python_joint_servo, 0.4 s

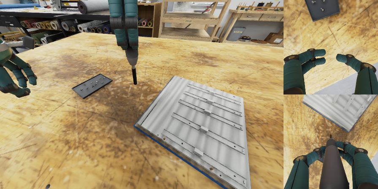R joints 111 20 -85 87 -83 78 75, 406 107 216, 9 1 -100, -97 -24 -9, 21, tips 0 -19 143, 12 20 146, -12 19 146. L joints 47 98 -63 125 -97 64 -89, 302 399 89, -2 1 -100, -66 -75 1, 23, tips 0 21 130, 12 -19 130, -12 -19 130. Torso joints 480. Base. Head 15 45. Camera 187 22 277, 68 18 -71, 26 -97 0
right.servo_j([1.939, 0.350, -1.491, 1.520, -1.443, 1.364, 1.309])
right.gripper.move(0.021)
right.move_thumb(0.000, -0.019, 0.143)
right.move_index(0.012, 0.020, 0.146)
right.move_middle(-0.012, 0.019, 0.146)
left.servo_j([0.818, 1.718, -1.095, 2.187, -1.685, 1.119, -1.551])
left.gripper.move(0.023)
left.move_thumb(0.000, 0.021, 0.130)
left.move_index(0.012, -0.019, 0.130)
left.move_middle(-0.012, -0.019, 0.130)
torso.move(0.480)
base.move(0.000, 0.000, 0.000)
head.move(0.263, 0.786)

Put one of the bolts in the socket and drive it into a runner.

right.servo_j([1.939, 0.349, -1.490, 1.519, -1.441, 1.365, 1.309])
right.gripper.move(0.006)
right.move_thumb(0.000, 0.004, 0.133)
right.move_index(0.012, -0.001, 0.137)
right.move_middle(-0.012, 0.001, 0.139)
left.servo_j([0.818, 1.718, -1.096, 2.186, -1.687, 1.119, -1.551])
left.move_index(0.012, -0.020, 0.130)
base.move(-0.001, -0.061, -0.002)
head.move(0.261, 0.785)
